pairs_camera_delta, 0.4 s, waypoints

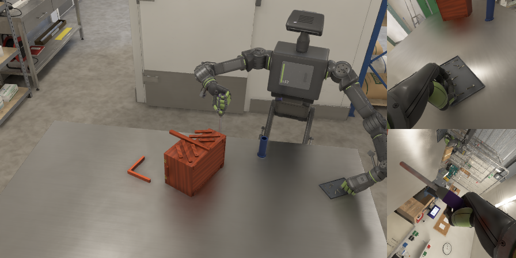R 112 -76 1654, -16 73 -66, 98 20 -2, 0, tips 36 63 103, 20 35 71, 6 34 70, -9 31 65, -21 38 55. L 728 289 1841, -12 60 79, 97 -10 23, 0, tips 18 -40 106, 19 -53 108, 7 -45 63, -10 -43 56, -22 -42 51. Base. Camera 2090, 1 -80 -60

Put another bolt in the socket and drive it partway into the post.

R: position x=+84 y=+3 z=-2 rotation rx=+0.1 ry=-2.2 rz=-4.2 thumb thumb_x=-1 thumb_y=+2 thumb_z=+0 index index_x=+1 index_y=+9 index_z=-14 middle middle_x=+0 middle_y=+9 middle_z=-12 ring ring_x=-1 ring_y=+12 ring_z=-14 little little_x=+1 little_y=+0 little_z=+0 | L: position x=-16 y=-37 z=-16 rotation rx=+4.3 ry=-8.3 rz=-2.1 thumb thumb_x=+1 thumb_y=-12 thumb_z=-8 index index_x=+2 index_y=+11 index_z=-7 middle middle_x=+0 middle_y=+0 middle_z=+0 ring ring_x=+0 ring_y=+0 ring_z=+0 little little_x=+0 little_y=+0 little_z=+0 | base forward=+0 left=+0 turn_left=+0.0
